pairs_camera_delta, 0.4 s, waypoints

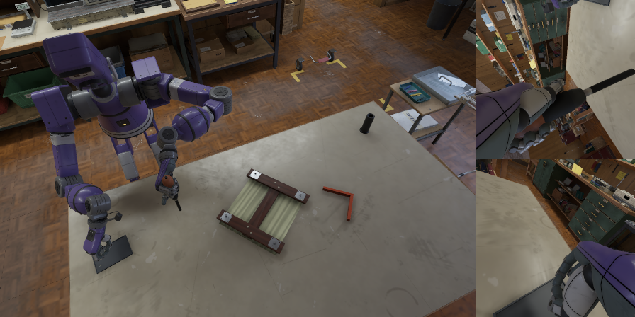R -512 369 1085, 13 65 75, -44 72 -54, 0, tips 18 40 106, 20 53 108, 7 44 64, -10 42 57. L -190 136 929, 70 70 -14, 70 -63 33, 0, tips 65 -96 79, 21 -30 72, 5 -26 64, -11 -25 57. Base. Camera 1119, -5 -61 -79

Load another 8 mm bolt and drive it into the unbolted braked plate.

R: position x=+11 y=-27 z=-20 rotation rx=-1.5 ry=-12.9 rz=-11.6 thumb thumb_x=+1 thumb_y=+2 thumb_z=-1 index index_x=+1 index_y=-4 index_z=-3 middle middle_x=+0 middle_y=+0 middle_z=+0 ring ring_x=+0 ring_y=+0 ring_z=+0 | L: position x=-9 y=+7 z=-5 rotation rx=+1.3 ry=-0.4 rz=+3.0 thumb thumb_x=-1 thumb_y=-1 thumb_z=+1 index index_x=+0 index_y=+0 index_z=-3 middle middle_x=+0 middle_y=-3 middle_z=-4 ring ring_x=-1 ring_y=-2 ring_z=-4 | base forward=+0 left=+0 turn_left=+0.0
